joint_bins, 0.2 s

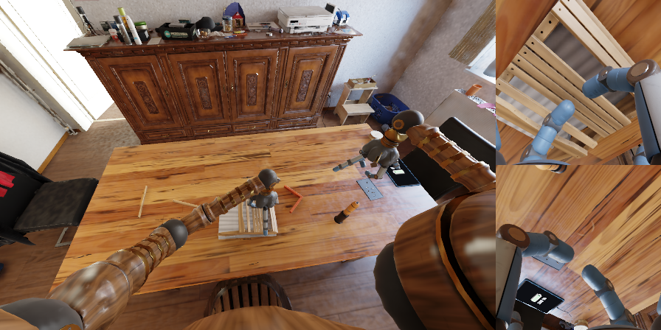R joints 93 72 -91 105 72 -94 16, 515 -631 318, 0 0 -100, 100 -9 0, 21, tips 0 -21 163, 146 0 158, 0 20 163, -146 0 158. L joints 6 31 -73 90 29 -99 154, 499 -148 95, 1 2 -100, -9 -100 -2, 21, tips 0 20 163, 144 0 159, 0 -21 162, -146 0 158. Torso joints 510. Base. Camera 110 -16 987, 61 -9 -79, -14 -99 0

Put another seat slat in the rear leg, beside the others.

128 128 128 128 128 128 128 28 128 128 128 128 128 128 128 128 128 128 128 128 128 128 129 128 130 129 127 28 128 128 128 128 128 127 128 128 128 128 128 128 128 128 128 128
